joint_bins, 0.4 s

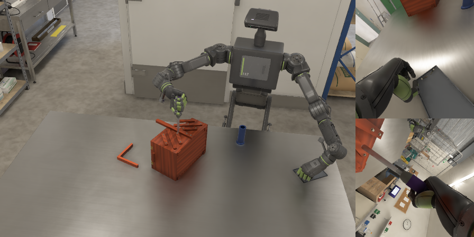R joints 78 45 -50 58 -57 51 37, 722 -295 1143, 98 16 -12, -17 98 -9, 0, tips 35 63 103, 20 37 69, 6 36 68, -9 33 63, -22 38 54. L joints 60 30 -26 30 75 -84 -75, 593 342 782, -10 -5 -99, -49 87 0, 0, tips 18 -36 107, 19 -58 108, 6 -44 74, -10 -40 66, -21 -39 59. Torso joints 368. Base. Camera 1984 52 2090, -77 -21 -60, -27 96 1

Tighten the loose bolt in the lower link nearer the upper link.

121 140 130 144 130 126 132 0 128 128 128 128 127 128 128 128 128 128 128 128 128 128 128 128 128 128 127 128 128 128 0 128 128 128 128 128 128 128 128 128 128 128 128 128 128 128 128 128 128 128
